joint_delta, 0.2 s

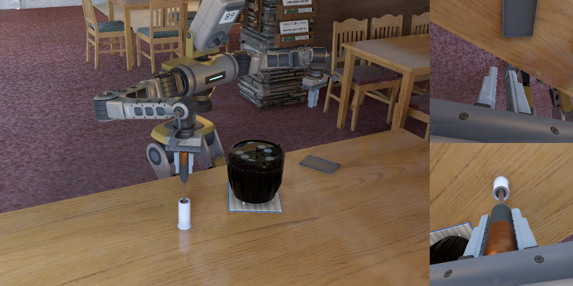R joints 109 83 -98 104 95 -100 73, 376 -432 220, 0 0 -100, -78 -62 0, 30. L joints 81 68 -62 114 95 -110 41, 379 310 242, 0 0 -100, -8 -100 0, 14. Torso joints 369. Base. Camera 1382 -1405 991, -60 67 -44, 74 68 2

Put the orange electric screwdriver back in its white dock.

R466509486509484545498470 L500500500501500500500500 B500500500
